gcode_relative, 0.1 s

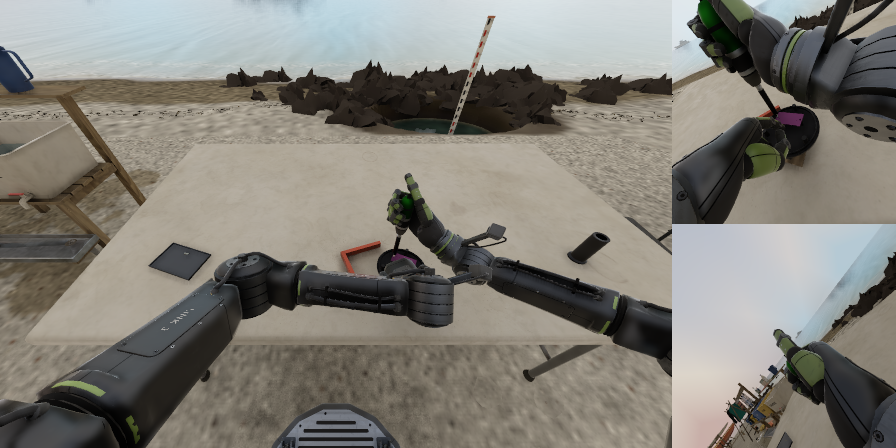R 486 -102 257, -2 98 21, 98 -2 21, 0, tips 68 94 80, 22 47 83, 5 36 71, -12 35 70, -28 43 74. L 389 -173 83, 7 -25 -97, -97 -26 0, 0, tips 32 -78 94, 28 -110 121, 6 -40 64, -10 -38 59, -22 -37 55. Base. Head 0 45. Camera 104 -3 592, 71 0 -71, 0 -100 0

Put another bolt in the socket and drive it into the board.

T1 G91 G1 X0.0 Y0.0 Z-1.0
